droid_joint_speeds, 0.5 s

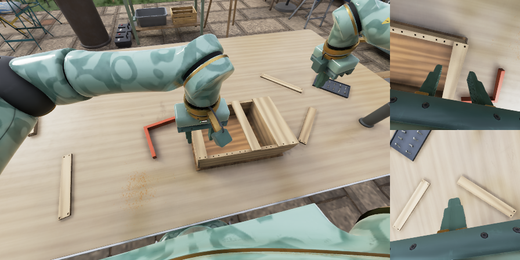R joints 112 73 -98 93 -147 119 71, 510 -532 128, -1 -34 -94, -100 3 0, 0. L joints 103 1 -86 104 -129 114 -117, 390 -70 118, 1 -1 -100, 4 100 -1, 48. Torso joints 199. Base. Head -12 57. Camera 199 -15 458, 53 -11 -84, -21 -98 0

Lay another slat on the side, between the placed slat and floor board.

[0.08, 0.01, -0.01, 0.01, -0.02, 0.08, -0.16, 1.00, 0.04, 0.01, 0.03, 0.00, 0.04, 0.03, 0.00, 0.56, 0.000, 0.000, 0.000, 0.000, 0.00, 0.00]
